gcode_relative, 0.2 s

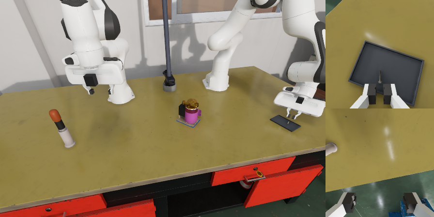R 498 -369 290, 0 0 -100, 26 96 0, 64. L 530 537 38, 39 -51 -77, -80 -60 0, 9. Camera 1067 -222 563, -82 12 -56, 18 98 -4

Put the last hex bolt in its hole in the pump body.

T1 G91 G1 X0.0 Y-0.1 Z0.0
T2 G91 G1 X0.1 Y0.0 Z0.0 A-0.2 B0.1 C-0.1 S9.7
